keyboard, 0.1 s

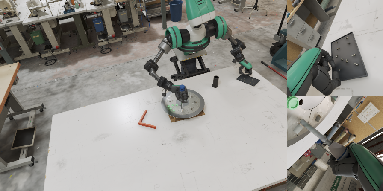R 153 885 917, 17 7 -98, 97 14 18, 0, tips 36 64 103, 20 36 70, 5 35 70, -9 31 66, -21 29 64. L 709 1054 1341, 0 100 0, -85 0 53, 3, tips 17 -34 106, 18 -60 108, 7 -44 74, -10 -40 66, -21 -39 59. Base. Camera 1064, -8 66 75, 99 13 0

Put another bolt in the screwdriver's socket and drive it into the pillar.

R> f2 L> x1
